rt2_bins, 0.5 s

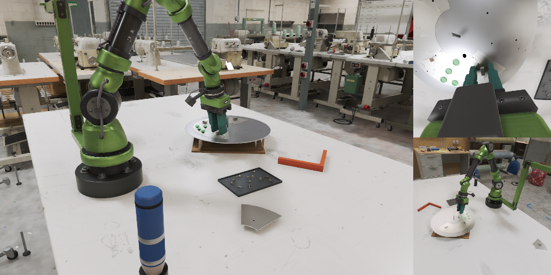R 381 41 71, 20 4 -98, 18 -98 0, 28. Camera -172 -743 401, 51 79 -35, 84 -54 1

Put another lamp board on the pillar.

0 123 143 155 128 128 143 180
